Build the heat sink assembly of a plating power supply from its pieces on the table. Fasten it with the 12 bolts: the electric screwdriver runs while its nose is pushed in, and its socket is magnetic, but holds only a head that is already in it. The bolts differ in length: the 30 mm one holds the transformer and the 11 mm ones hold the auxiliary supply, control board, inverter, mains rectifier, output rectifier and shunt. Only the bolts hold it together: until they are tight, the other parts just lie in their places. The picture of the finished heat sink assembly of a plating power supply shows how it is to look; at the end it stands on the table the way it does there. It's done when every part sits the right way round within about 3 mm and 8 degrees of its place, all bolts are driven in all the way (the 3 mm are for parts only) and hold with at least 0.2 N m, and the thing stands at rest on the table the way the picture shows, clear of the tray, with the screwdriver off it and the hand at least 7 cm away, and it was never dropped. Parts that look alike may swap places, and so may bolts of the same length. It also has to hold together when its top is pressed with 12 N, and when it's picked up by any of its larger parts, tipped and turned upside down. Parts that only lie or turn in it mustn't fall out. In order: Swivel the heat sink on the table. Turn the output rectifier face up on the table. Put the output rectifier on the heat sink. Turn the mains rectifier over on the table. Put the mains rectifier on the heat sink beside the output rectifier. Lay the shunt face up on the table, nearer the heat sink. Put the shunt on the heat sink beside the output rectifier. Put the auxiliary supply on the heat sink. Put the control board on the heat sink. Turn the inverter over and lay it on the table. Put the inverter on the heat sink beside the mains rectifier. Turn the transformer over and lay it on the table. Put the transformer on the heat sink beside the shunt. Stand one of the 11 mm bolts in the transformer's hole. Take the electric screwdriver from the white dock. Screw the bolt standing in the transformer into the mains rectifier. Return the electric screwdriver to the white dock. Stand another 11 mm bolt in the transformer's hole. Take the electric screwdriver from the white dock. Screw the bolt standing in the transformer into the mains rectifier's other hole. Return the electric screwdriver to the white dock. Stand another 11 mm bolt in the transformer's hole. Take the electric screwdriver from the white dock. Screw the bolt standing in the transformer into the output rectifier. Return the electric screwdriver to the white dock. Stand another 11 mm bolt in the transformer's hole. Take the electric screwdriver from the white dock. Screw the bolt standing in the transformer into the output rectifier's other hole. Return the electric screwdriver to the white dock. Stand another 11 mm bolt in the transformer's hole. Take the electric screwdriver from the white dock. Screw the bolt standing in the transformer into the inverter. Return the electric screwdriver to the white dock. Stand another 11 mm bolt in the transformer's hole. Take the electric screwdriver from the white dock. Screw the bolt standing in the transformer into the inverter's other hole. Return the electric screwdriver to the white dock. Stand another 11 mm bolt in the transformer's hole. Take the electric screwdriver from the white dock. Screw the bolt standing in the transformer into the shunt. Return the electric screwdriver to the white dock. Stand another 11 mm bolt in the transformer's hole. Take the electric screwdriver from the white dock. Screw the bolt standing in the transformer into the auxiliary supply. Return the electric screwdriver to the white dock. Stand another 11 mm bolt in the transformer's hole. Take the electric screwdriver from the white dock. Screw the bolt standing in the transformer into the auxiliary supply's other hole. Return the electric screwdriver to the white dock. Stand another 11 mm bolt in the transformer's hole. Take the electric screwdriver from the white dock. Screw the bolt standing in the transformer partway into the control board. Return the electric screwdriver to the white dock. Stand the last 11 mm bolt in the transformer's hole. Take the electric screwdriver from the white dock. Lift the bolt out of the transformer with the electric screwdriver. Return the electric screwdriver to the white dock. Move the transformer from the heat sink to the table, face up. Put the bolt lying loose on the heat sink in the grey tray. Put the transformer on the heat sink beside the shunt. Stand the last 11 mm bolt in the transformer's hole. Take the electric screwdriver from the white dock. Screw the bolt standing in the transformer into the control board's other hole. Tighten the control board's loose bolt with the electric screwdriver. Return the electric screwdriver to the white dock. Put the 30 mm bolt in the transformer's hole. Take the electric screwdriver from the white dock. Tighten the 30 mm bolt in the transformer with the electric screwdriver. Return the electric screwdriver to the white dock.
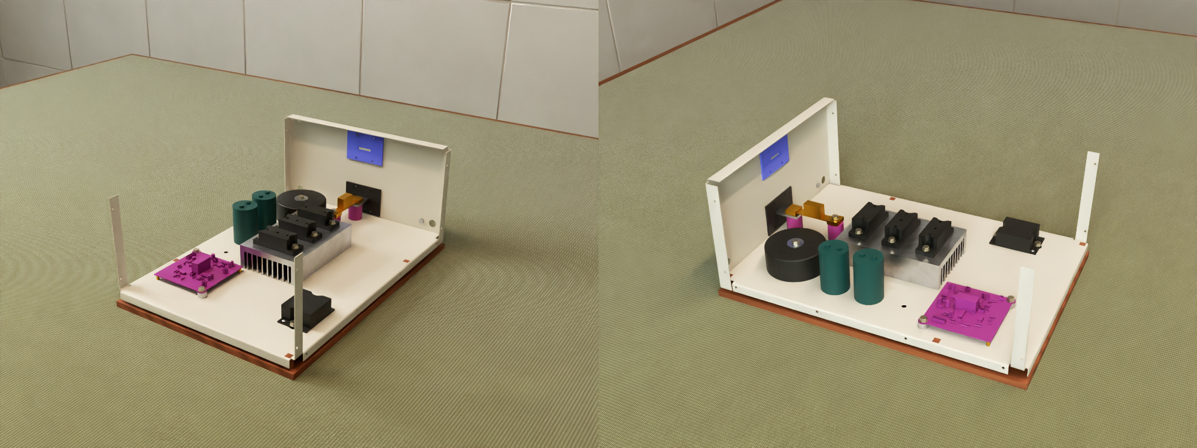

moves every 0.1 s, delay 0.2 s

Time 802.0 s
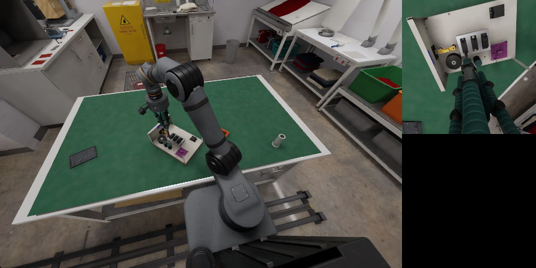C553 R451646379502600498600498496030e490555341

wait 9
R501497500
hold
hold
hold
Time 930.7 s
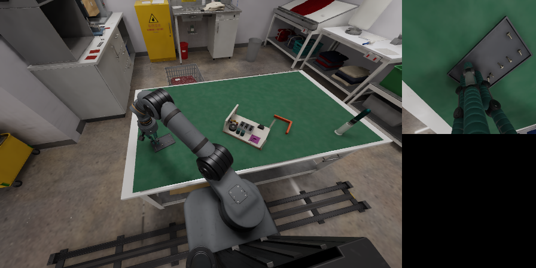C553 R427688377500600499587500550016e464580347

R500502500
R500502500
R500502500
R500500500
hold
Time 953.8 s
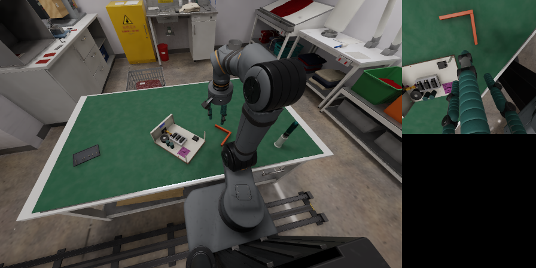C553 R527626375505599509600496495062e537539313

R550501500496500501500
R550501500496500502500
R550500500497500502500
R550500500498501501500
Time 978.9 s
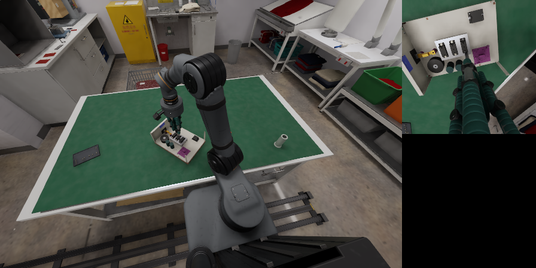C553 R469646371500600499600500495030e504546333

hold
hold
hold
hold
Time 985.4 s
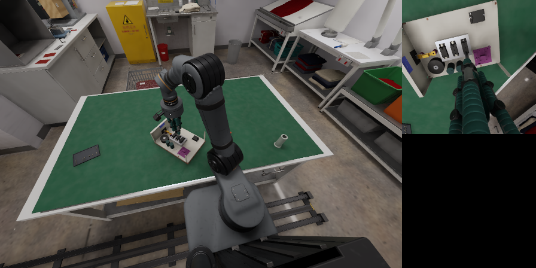C553 R469648372500600499600500495030e503546333

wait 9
R500499501
hold
R499500501
R499500500
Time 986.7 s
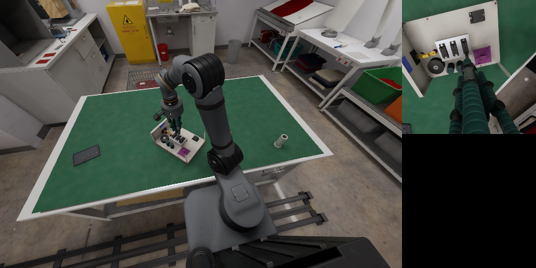C553 R468648372500600499600500495030e503546334

R499499499
R500499499
R501499499
hold
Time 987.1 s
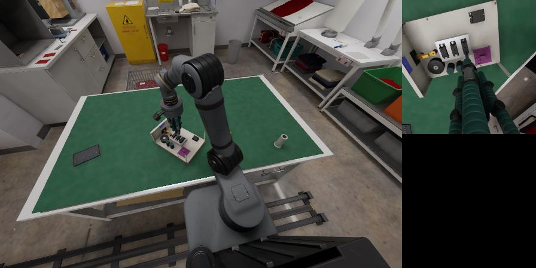C553 R468648372500600499600500495030e503546334

R501500501
R500500501
R499499501
R499499500
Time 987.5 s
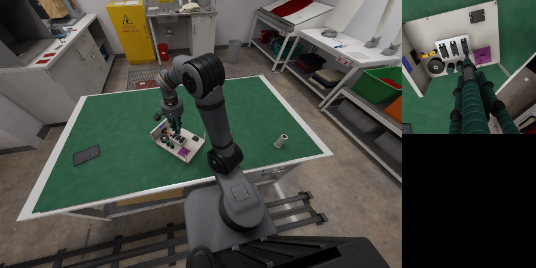C553 R469648372500600499600500495030e503546334

R499499499
R500500498
R501500499
hold
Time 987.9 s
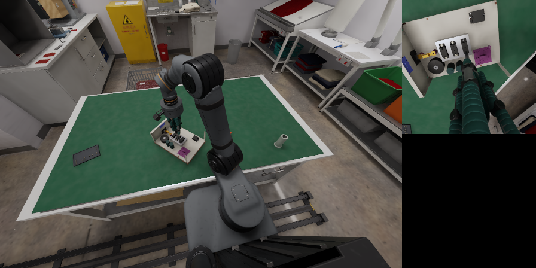C553 R468648372500600499600500495030e503546334

R501499501
R500499501
hold
R499500500
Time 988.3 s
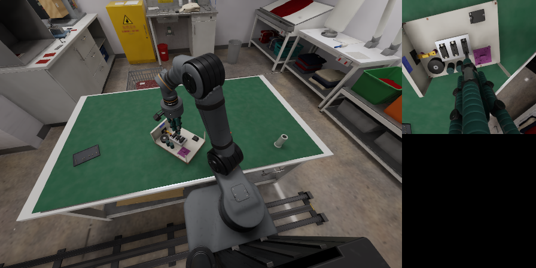C553 R469648372500600499600500495030e503546333

hold
R500500499
hold
hold
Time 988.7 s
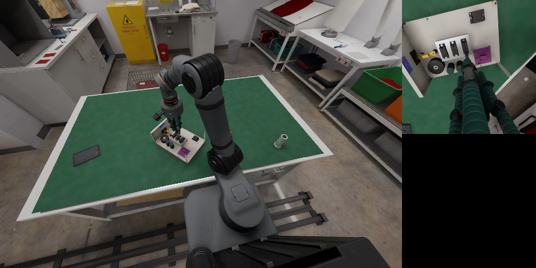C553 R468648372500600499600500495030e503546334

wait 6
R500501500
R500502500
R500503500
hold
R500503500
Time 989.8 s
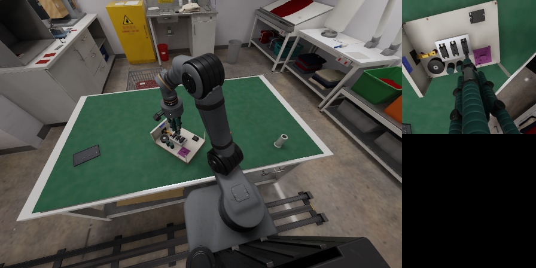C553 R468648372500600499600500495030e503546334

hold
R500503500
hold
R500503500
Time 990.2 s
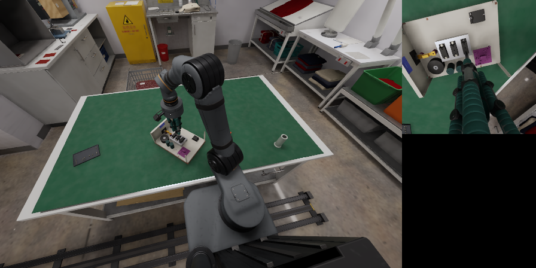C553 R468648372500600499600500495030e503546334

R500504500
hold
hold
hold
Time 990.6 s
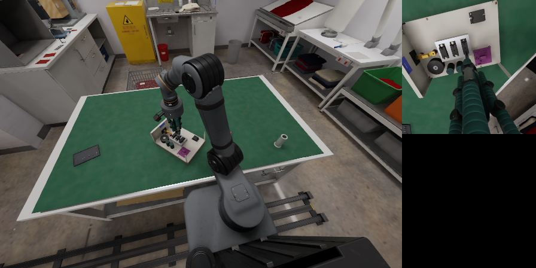C553 R468649372500600499600500495030e503546334

hold
hold
R500504500
hold
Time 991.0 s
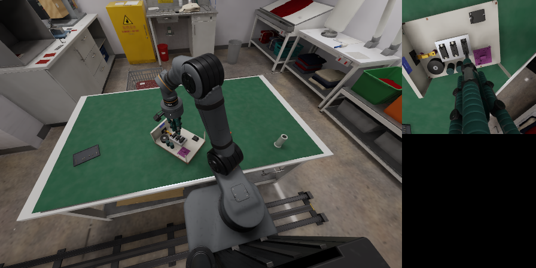C553 R468649372500600499600500495030e503546334

hold
hold
hold
hold
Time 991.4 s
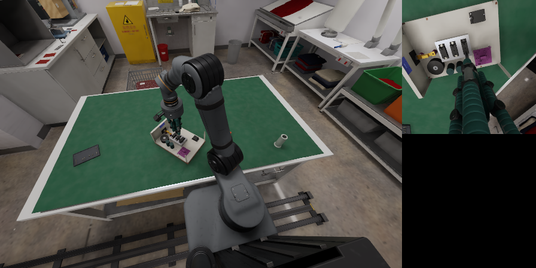C553 R468649372500600499600500495030e502546334

R500503500
R500504500
hold
hold
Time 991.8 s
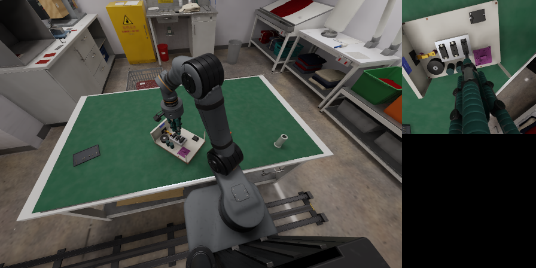C553 R468649372500600499600500495030e502546334

hold
hold
hold
hold
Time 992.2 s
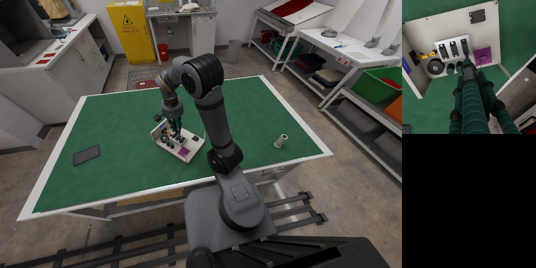C553 R468649372500600499600500495030e502546334

R500504500
hold
hold
hold
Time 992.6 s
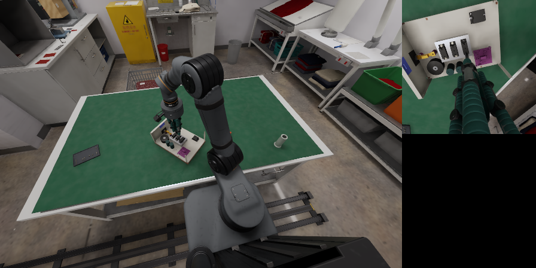C553 R468650372500600499600500495030e502547334

hold
hold
hold
hold
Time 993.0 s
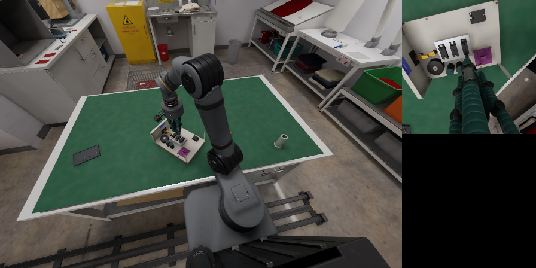C553 R468650372500600499600500495030e502547334

hold
hold
hold
hold
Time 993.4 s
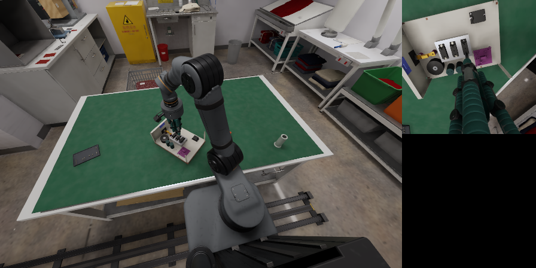C553 R468650372500600499600500495030e502547334

Re494500499
hold
hold
R500503500
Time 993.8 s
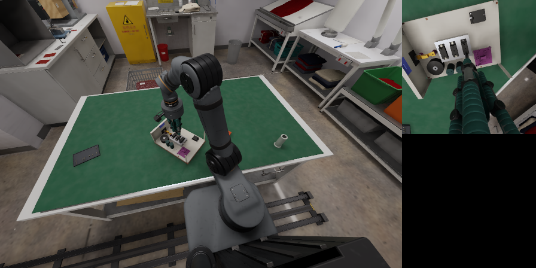C553 R468650372500600499600500495030e501546334

hold
hold
R500501501
R500498501
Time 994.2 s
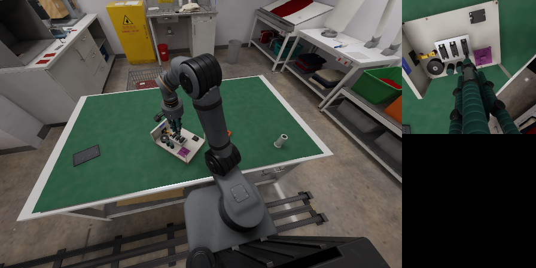C553 R468650372500600499600500495030e501546334

R500495500
R502489500
R507479500
R515473500
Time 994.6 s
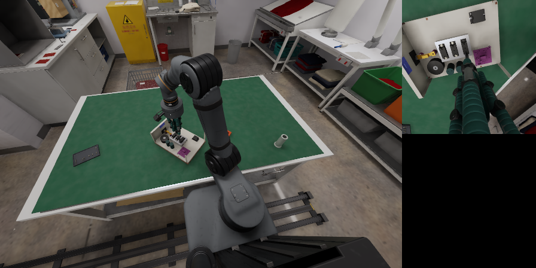C553 R469648372500600499600500495030e502546333

R524471500
R531471501
R537472501
R542476501
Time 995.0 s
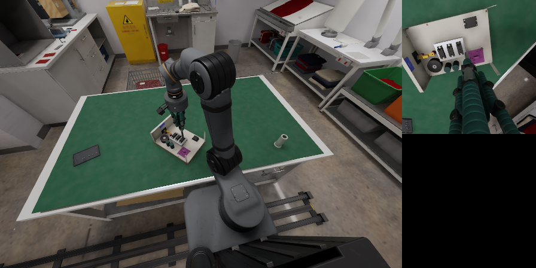C553 R476637372499600500600501495030e509543329

R545483500
R547490500
R549496501
R550499501
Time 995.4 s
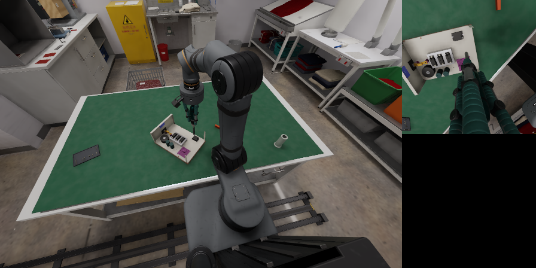C553 R495628372499600500600501495030e521540323

R551500500
R551499500
R551499500
R550499501
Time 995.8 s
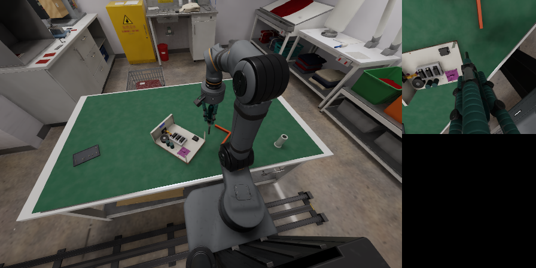C553 R517627373499600499600501495030e532539318

R550500501
R550499500
R551499500
R550499500
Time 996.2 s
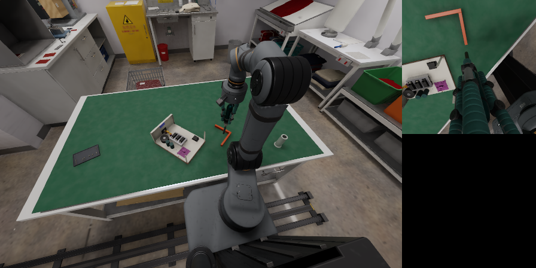C553 R539627373499600499600501495030e542539316

R550499500
R550499500
R550499500
R550499500
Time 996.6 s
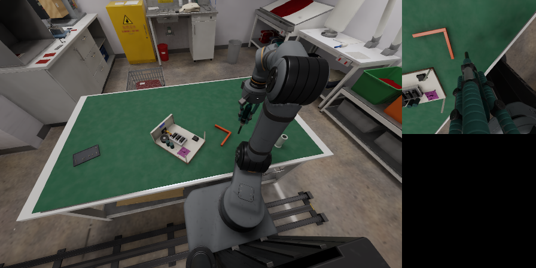C553 R561627373499600499600501495030e550539317

R549499500
R549499500
R550499500
R551500501
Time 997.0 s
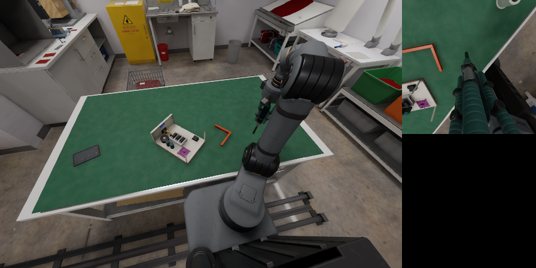C553 R583627374499600499600501495030e560540320

R551501501
R550502501
R549504501
R547507501
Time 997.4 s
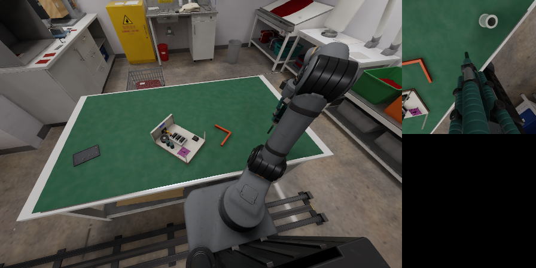C553 R605628374499600499600501495030e573543325

R544510501
R538515500
R528519500
R517523501
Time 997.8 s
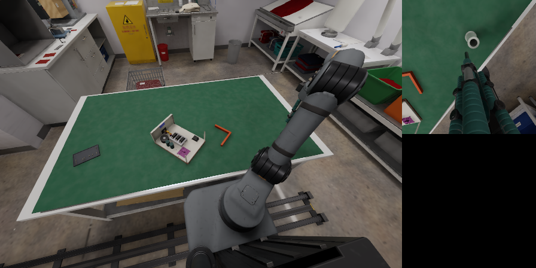C553 R625632374498600499600502495030e587549330

R507527501
R501530500
R499531500
R499528500
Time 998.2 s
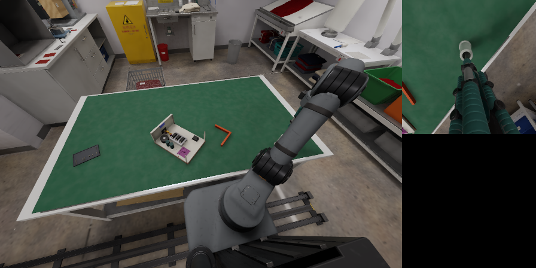C553 R632643374499600500600501495030e594553333

R499525500
R498519500
R498513500
R499507500
